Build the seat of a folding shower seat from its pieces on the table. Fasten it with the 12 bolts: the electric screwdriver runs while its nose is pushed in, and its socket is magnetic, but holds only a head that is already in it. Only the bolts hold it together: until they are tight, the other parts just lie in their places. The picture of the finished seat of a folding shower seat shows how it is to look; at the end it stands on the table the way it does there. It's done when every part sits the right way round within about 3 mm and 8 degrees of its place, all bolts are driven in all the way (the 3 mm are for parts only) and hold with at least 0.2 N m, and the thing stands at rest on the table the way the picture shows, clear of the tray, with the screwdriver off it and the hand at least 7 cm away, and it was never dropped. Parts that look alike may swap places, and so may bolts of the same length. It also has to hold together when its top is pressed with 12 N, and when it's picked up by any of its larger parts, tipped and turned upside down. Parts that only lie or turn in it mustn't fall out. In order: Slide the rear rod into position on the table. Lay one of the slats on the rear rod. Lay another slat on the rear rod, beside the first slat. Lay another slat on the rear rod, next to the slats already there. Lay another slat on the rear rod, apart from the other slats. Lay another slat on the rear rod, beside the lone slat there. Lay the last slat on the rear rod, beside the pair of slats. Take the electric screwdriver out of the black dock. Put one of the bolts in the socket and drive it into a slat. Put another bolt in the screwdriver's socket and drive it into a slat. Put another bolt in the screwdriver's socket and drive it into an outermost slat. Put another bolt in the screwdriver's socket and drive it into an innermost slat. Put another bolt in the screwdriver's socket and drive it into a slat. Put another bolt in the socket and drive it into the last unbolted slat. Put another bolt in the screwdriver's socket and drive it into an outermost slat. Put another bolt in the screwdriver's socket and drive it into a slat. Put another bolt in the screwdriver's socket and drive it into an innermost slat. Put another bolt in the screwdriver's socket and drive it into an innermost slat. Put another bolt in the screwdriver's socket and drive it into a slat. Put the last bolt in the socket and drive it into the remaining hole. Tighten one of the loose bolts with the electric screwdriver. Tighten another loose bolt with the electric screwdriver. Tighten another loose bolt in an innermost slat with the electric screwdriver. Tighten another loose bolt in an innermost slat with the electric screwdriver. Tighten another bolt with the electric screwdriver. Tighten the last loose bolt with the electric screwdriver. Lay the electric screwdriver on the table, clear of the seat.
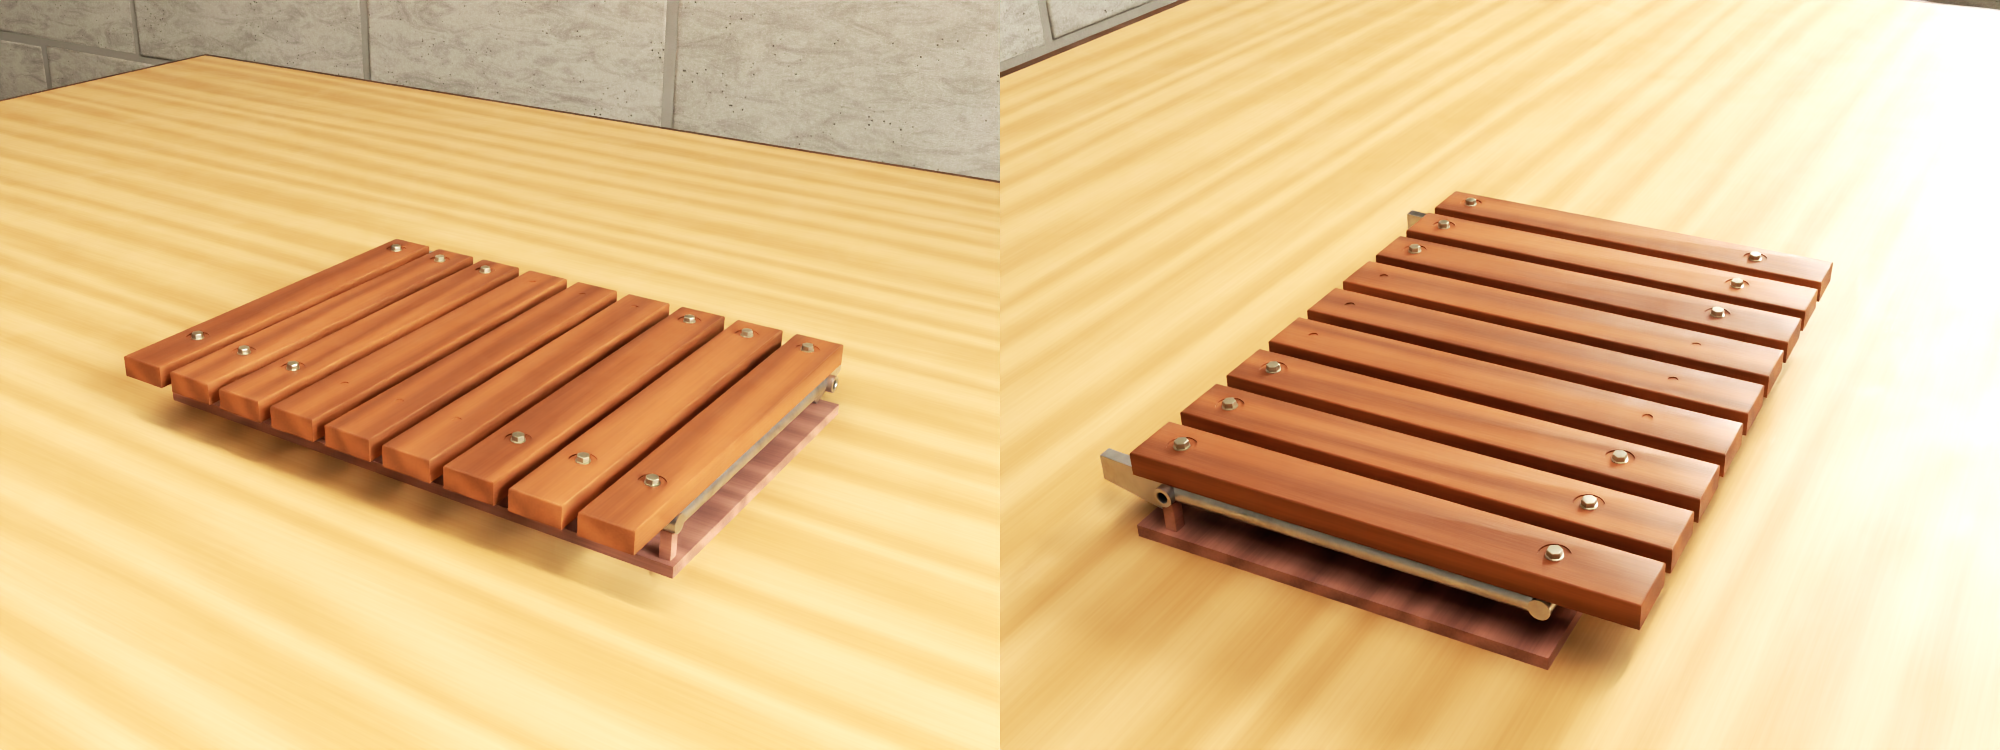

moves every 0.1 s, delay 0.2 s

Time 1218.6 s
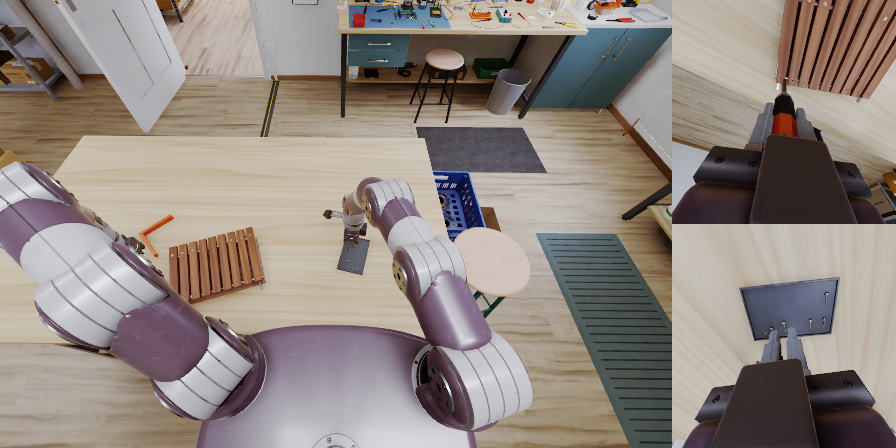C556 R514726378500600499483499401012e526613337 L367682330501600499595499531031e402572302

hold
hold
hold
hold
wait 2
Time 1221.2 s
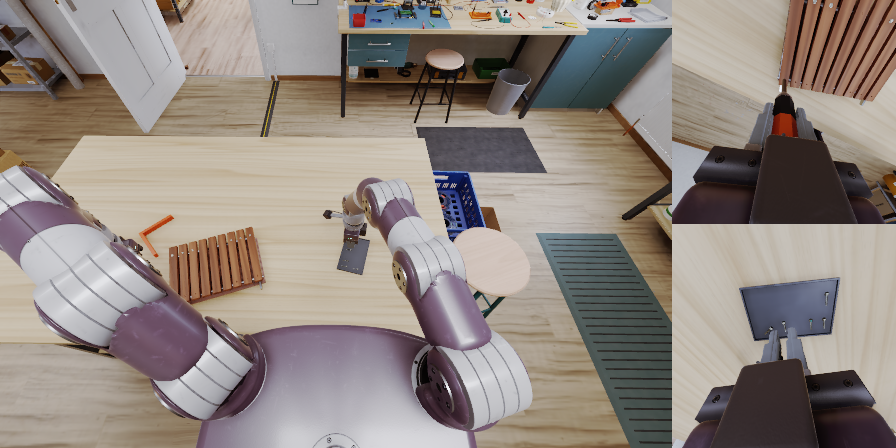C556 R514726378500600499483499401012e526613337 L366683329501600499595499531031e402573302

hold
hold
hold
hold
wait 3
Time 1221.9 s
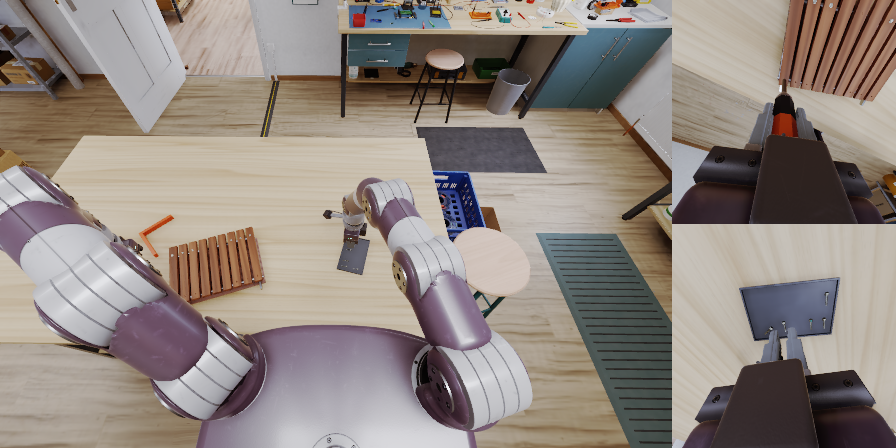C556 R514726378500600499483499401012e526613337 L366683329501600499595499531031e402573302

hold
hold
hold
hold
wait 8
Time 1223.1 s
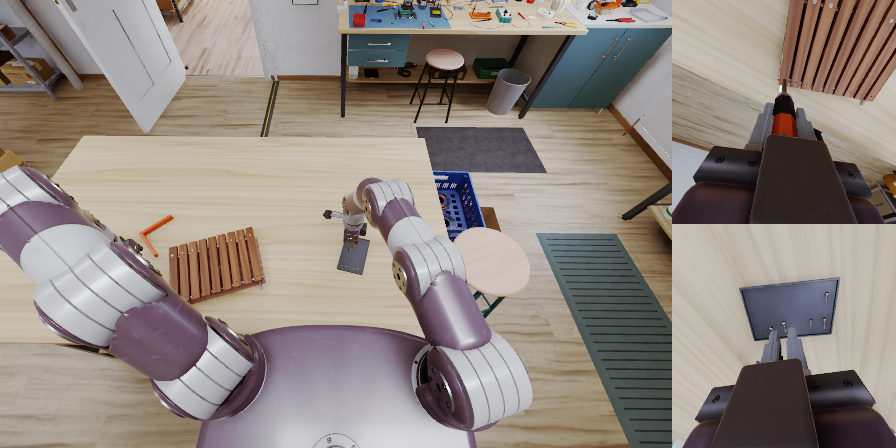C556 R514726378500600499483499401012e526613337 L366683329501600499595499531031e402573302

hold
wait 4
R501500499500500501497
R498503499501500504500
R495508499501499507505
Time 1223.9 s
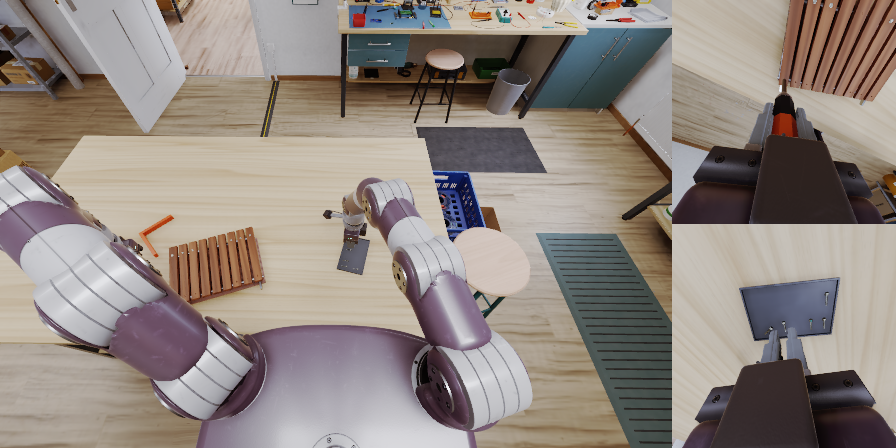C556 R514726378499600499483499401012e526614337 L366683329501600499595499531031e402573302

R493514499502499511500
R491516501503499514500
R494514501502500511500
R498511501501500506500
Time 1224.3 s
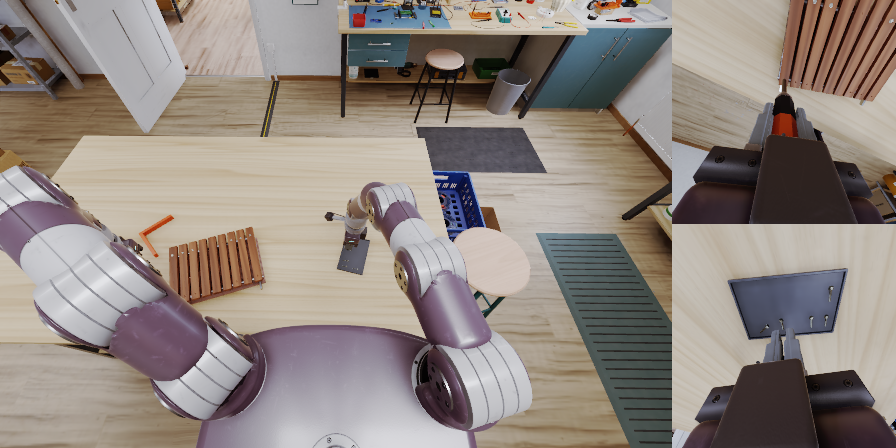C556 R510732378485599502485499401007e529619337 L366683329501600499595499531031e402573302

R500508500501500503500
R501505500
R501504499
R501502499
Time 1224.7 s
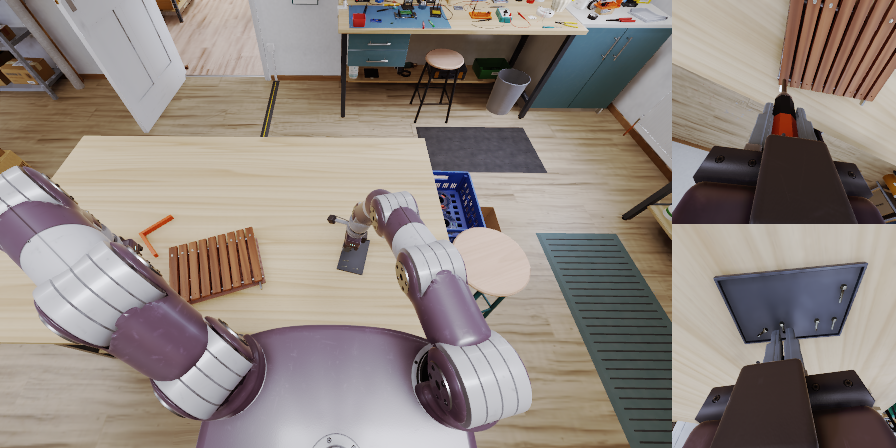C556 R509736378479598503485499401007e531624337 L366683329501600499595499531031e402573302

R501501498
hold
hold
hold
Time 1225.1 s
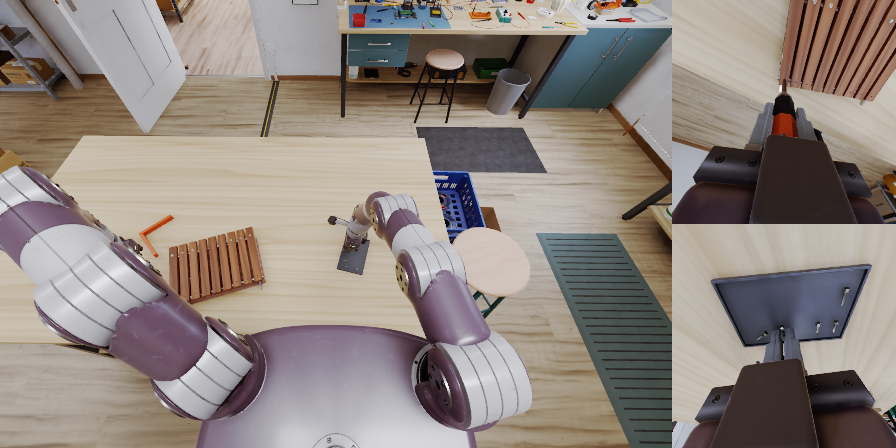C556 R509737378479598503485500401007e531625337 L366683329501600499595499531031e402573302

hold
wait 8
R501500499500500500497
hold
R501500499500500500497
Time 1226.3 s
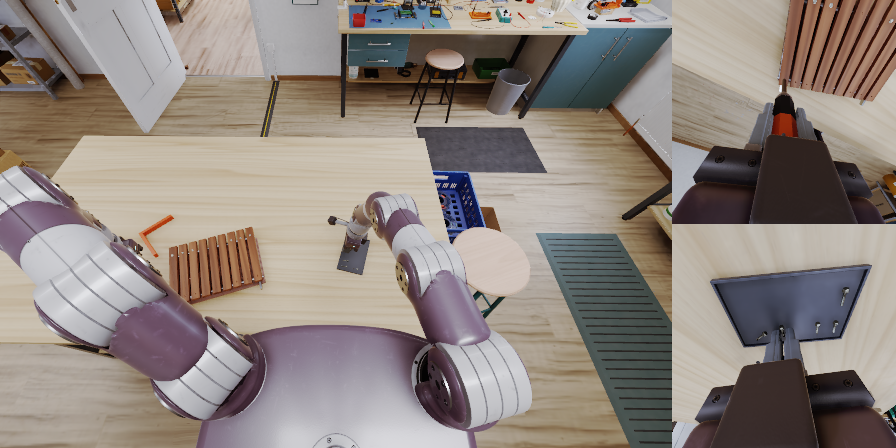C556 R509737378479598503485500401007e531624337 L366683329501600499595499531031e402573302

hold
hold
R501500499500500500505
hold
hold
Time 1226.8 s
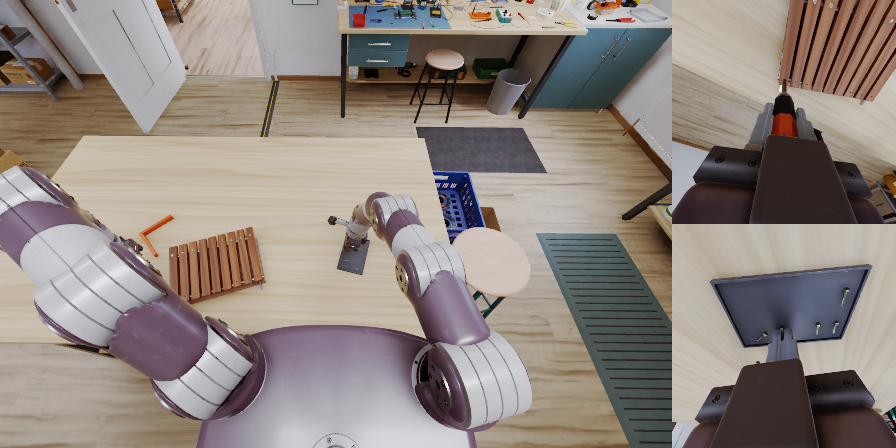C556 R509738378479598503485500401002e531625337 L366683330501600499595499531031e402573302

hold
hold
hold
hold
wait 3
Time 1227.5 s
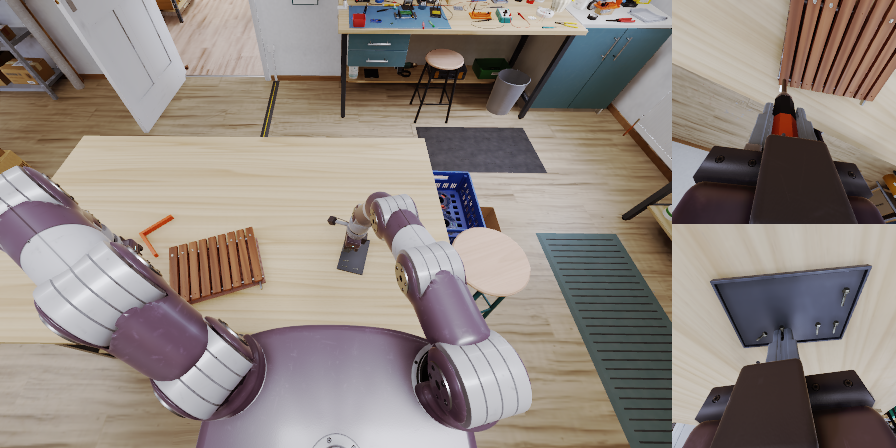C556 R509738378479598503485499401002e531625337 L366683330501600499595499531031e402573302

hold
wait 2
R501499499
R501498499
R501496499
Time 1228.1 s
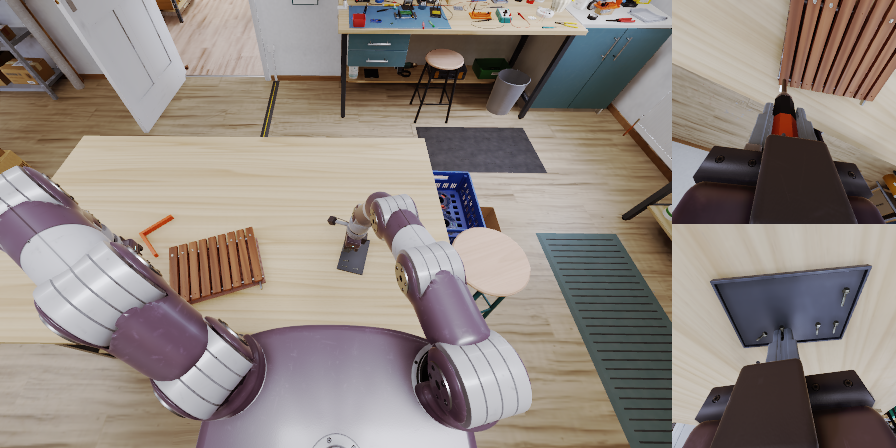C556 R509737378479598503485499401002e531625337 L366683330501600499595499531031e402573302

R502494498
R504494498
R505495498
R505499497
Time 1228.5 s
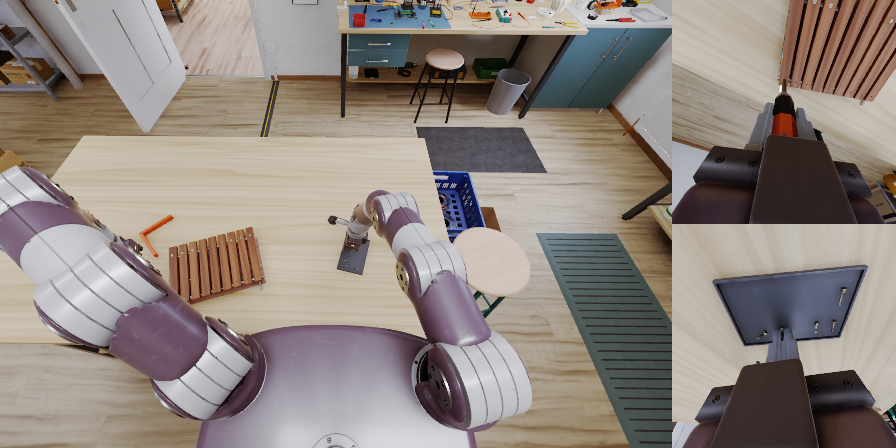C556 R510736378479598503485500401002e531623337 L366683329501600499595499531031e402573302

R503502499
R502503500
R501502499
R501501498
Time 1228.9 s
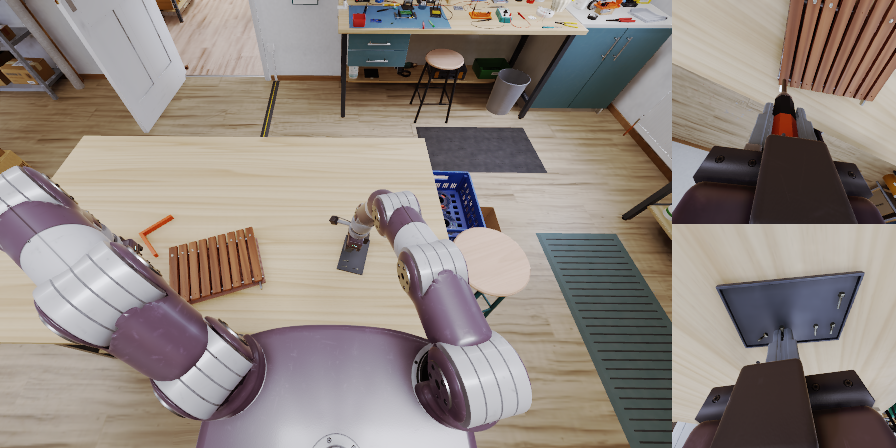C556 R511737378479598503485499401002e532623337 L366683329501600499595499531031e402573302

hold
R501499499500500501514
R501499499500500501507
R501499499500500500495
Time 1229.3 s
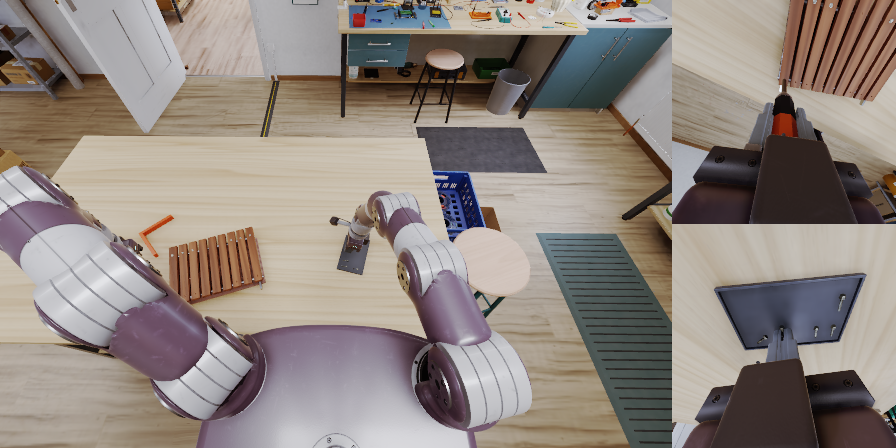C556 R511737378479598503485499401015e532624337 L366683329501600499595499531031e402573302

R501499499500500500497
hold
hold
hold
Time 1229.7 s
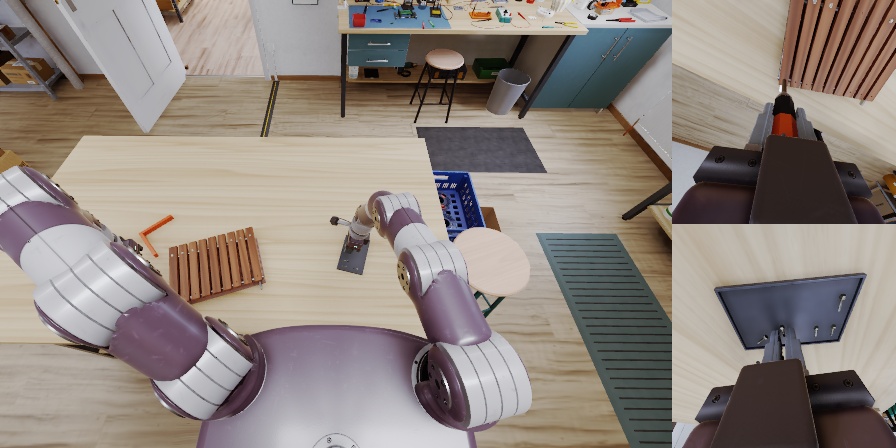C556 R511737378479598502485499401008e532624337 L366683329501600499595499531031e402573302

hold
R500498499
R500496500
R502493500500500499504
R505488499500500496500
R507484497499500493500
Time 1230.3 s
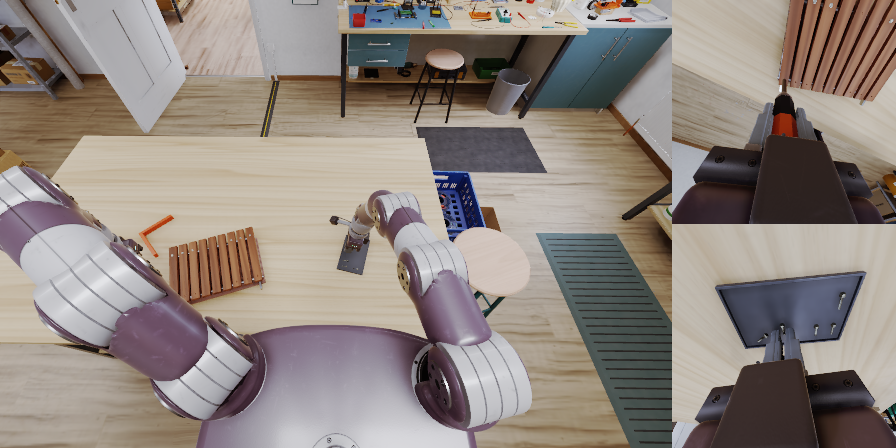C556 R511736378479598502485499401009e532622337 L366683329501600499595499531031e402573302

R510480497498500489500
R511480496498500488500
R509484497499500490500
R506490498499500493500
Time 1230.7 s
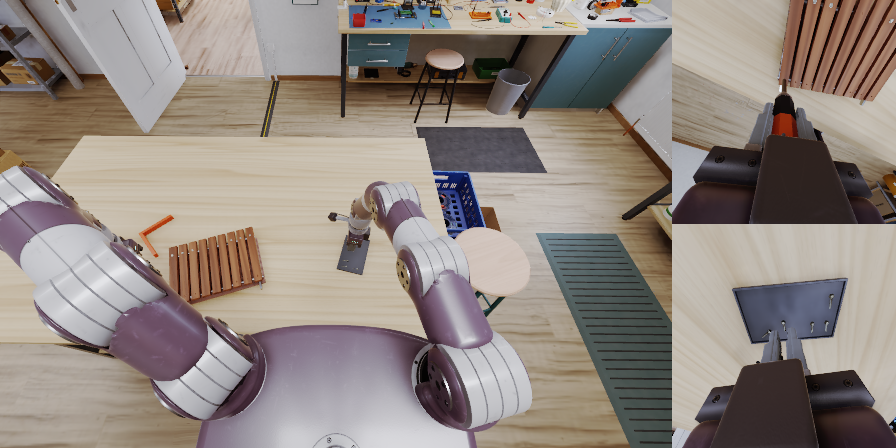C556 R515728377493600500485499401012e529614337 L366683329501600499595499531031e402573302

R503495499
hold
hold
hold
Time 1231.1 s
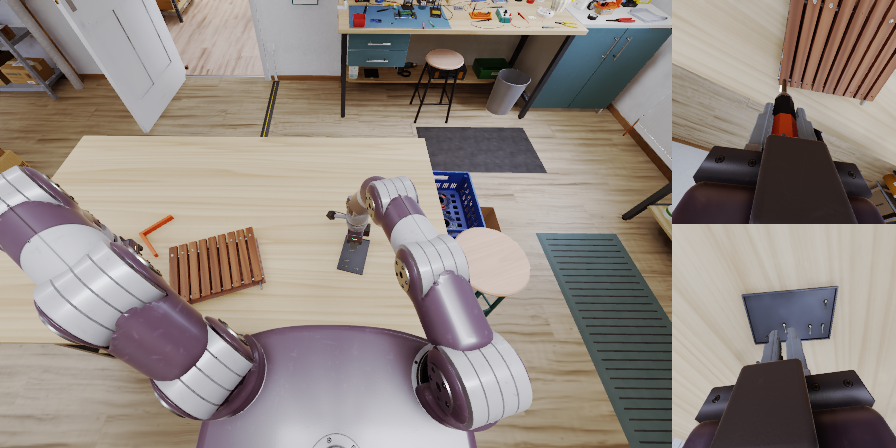C556 R516726377500600500484499401012e527612337 L366683329501600499595499531031e402573302

hold
hold
hold
hold
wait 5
